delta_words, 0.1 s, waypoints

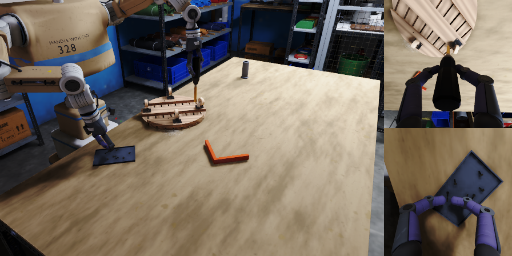R -320 584 831, 15 97 16, 74 0 -67, 8, tips 0 -12 130, 0 12 131. L 16 397 1144, 8 99 -11, 55 4 84, 26, tips 0 21 145, 0 -21 146. Base. Camera 606, 0 51 86, 100 0 0

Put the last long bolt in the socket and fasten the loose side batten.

R right 0 close 1t500501500i500500500 L right 5 down 11 away 5 tipaway 0 close 15t500468484i500544473 B500500500
